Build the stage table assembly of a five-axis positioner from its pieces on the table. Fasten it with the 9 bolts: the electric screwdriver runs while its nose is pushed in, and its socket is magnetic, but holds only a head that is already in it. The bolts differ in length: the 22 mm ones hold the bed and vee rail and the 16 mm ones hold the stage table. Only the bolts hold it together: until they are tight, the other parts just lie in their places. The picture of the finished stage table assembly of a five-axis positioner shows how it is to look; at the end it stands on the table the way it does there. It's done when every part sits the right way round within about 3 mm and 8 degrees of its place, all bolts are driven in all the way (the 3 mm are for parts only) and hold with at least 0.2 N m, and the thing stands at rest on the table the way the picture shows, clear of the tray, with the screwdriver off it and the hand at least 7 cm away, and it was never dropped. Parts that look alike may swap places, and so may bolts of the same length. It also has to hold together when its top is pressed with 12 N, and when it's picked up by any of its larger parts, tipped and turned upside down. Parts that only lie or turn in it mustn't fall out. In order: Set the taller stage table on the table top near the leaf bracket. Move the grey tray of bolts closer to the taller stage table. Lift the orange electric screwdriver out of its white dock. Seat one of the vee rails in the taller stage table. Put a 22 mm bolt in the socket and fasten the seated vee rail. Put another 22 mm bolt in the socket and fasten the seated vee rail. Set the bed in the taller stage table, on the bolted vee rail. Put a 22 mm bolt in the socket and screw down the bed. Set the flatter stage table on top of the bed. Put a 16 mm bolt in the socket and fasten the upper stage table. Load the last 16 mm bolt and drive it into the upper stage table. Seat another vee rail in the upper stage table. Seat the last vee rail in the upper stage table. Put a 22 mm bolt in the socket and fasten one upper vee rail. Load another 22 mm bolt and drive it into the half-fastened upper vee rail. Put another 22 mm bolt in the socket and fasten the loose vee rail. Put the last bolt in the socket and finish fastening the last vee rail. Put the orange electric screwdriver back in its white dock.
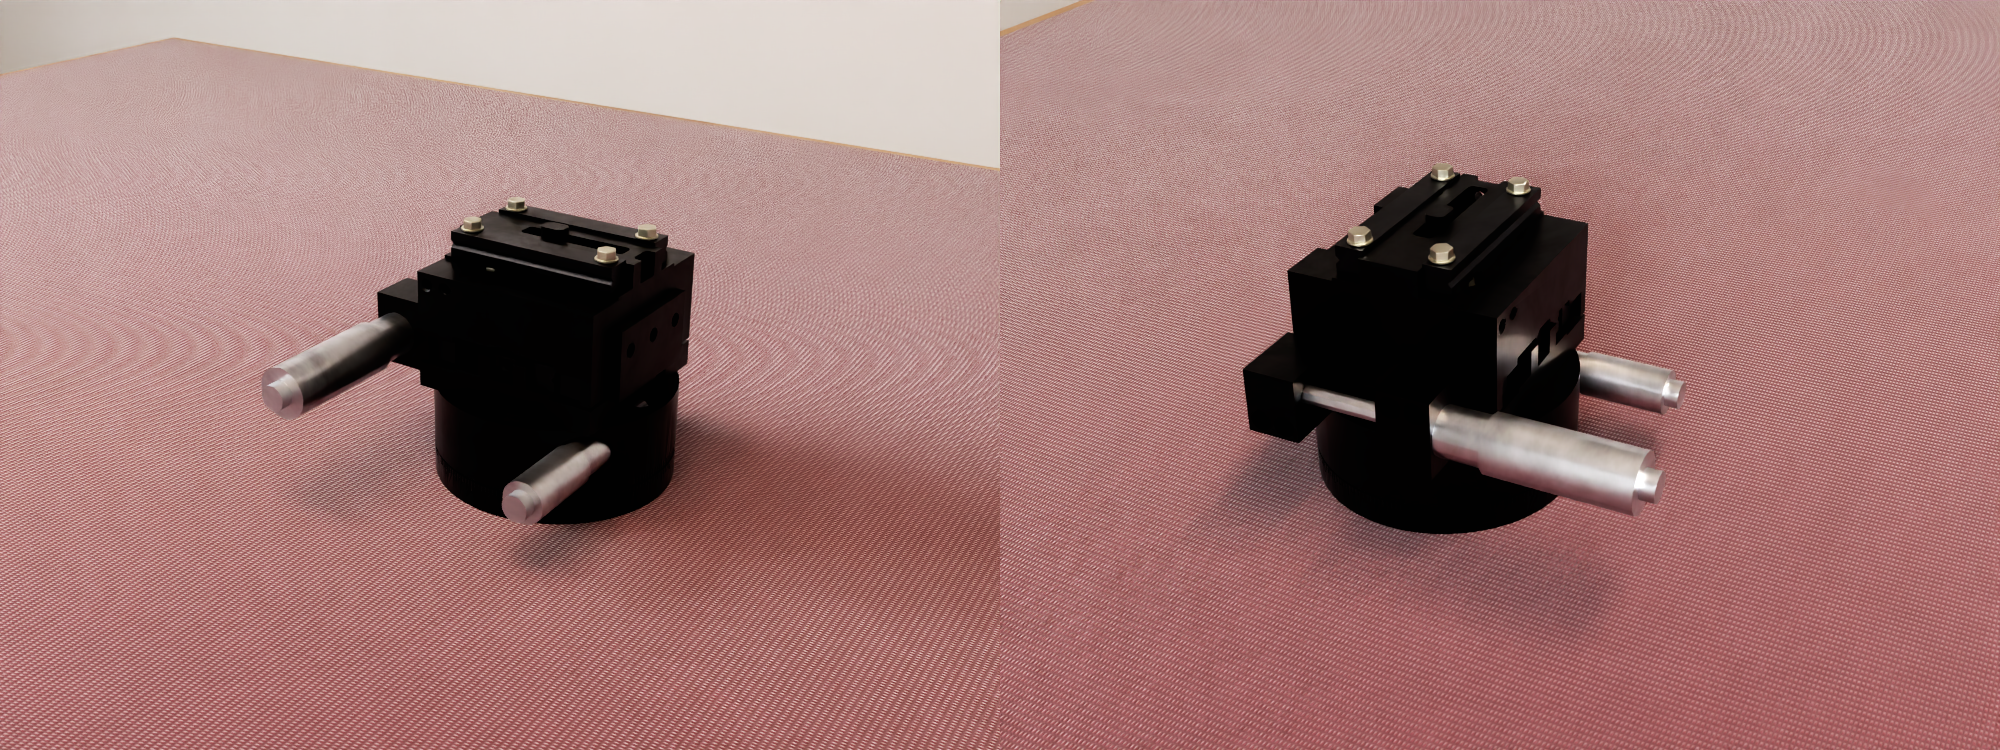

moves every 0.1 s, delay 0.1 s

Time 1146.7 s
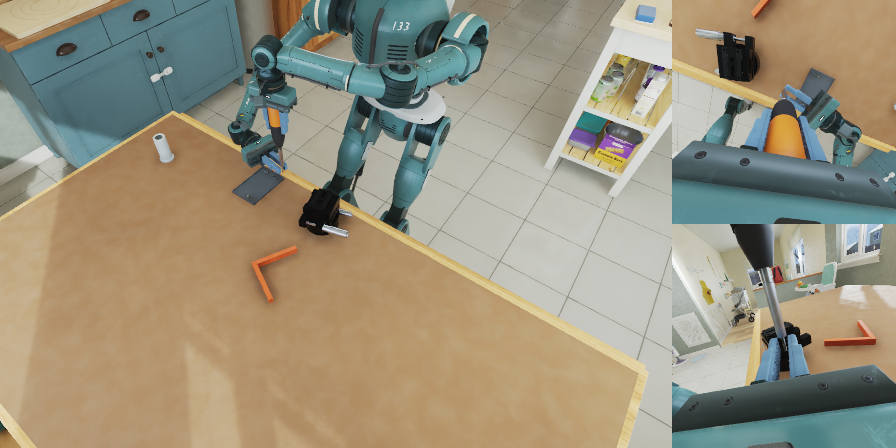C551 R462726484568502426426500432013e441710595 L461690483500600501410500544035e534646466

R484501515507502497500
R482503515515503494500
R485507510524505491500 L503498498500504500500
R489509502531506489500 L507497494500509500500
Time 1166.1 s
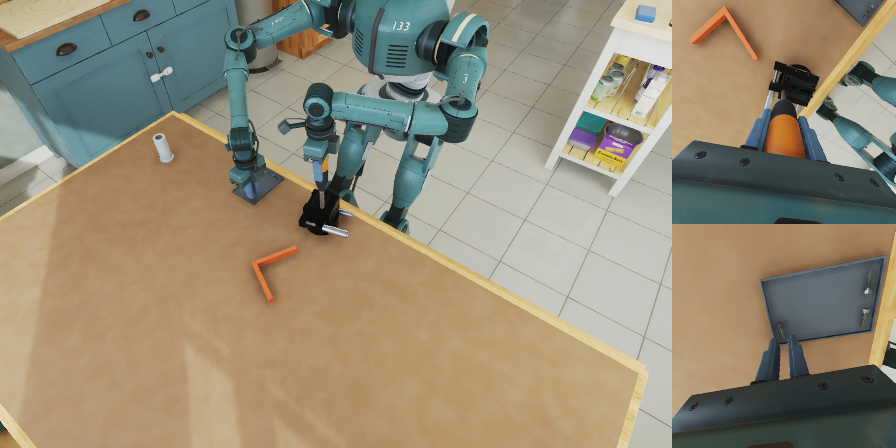C551 R436755483500600501554499584013e431669552 L491701453501600500529500596035e566654447

hold
hold
L501506500
hold
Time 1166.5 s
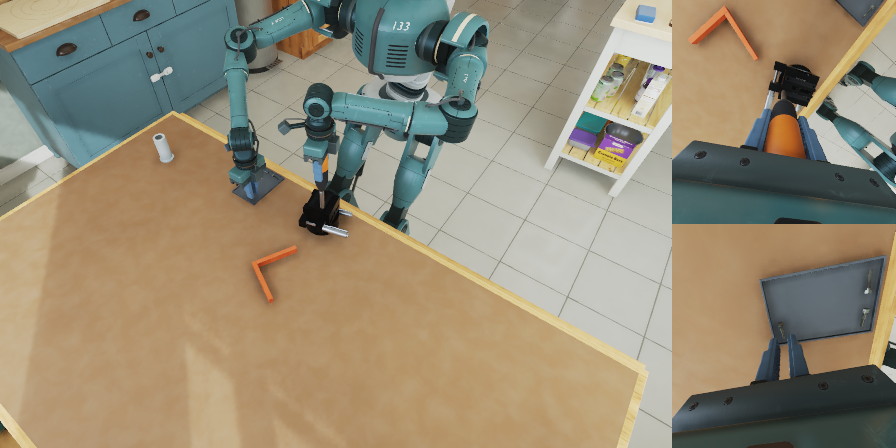C551 R436755483500600501554499584013e431669552 L491702453501600500529500596035e566655447

L500506500
hold
hold
hold
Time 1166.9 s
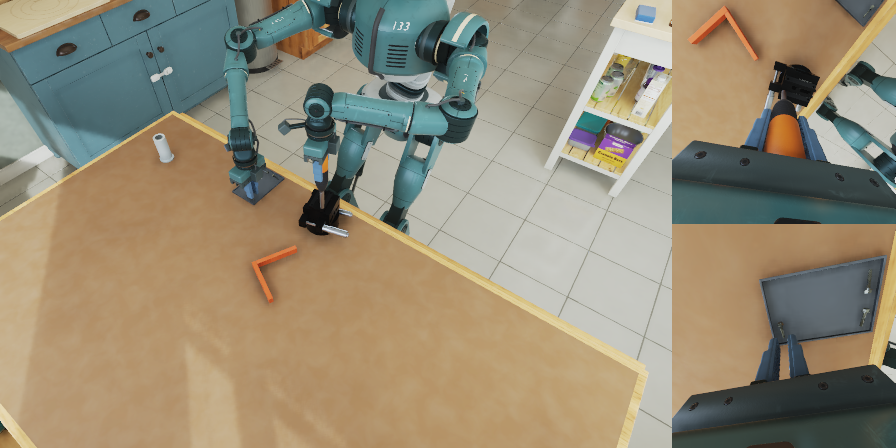C551 R436755483500600501554499584013e431669552 L491702453501600500529500596035e566655447

hold
L500506500
hold
hold
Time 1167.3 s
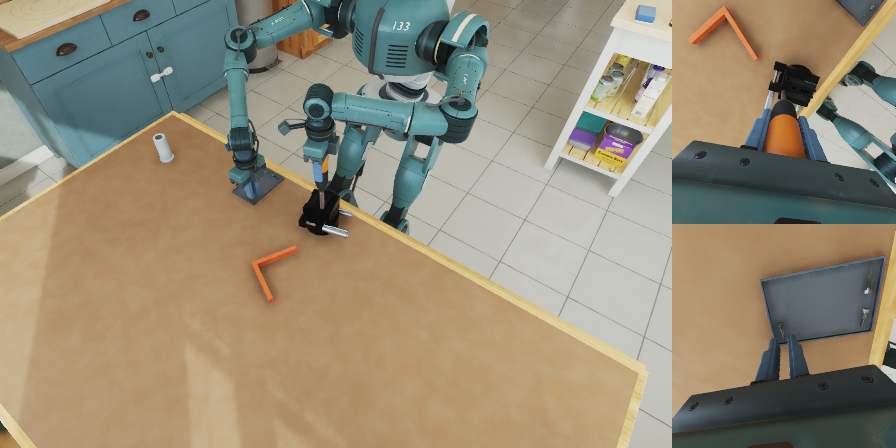C551 R436755483500600501554499584013e431669552 L491702453501600500529500596035e566655447

L501506500
hold
L500506500
L500506500
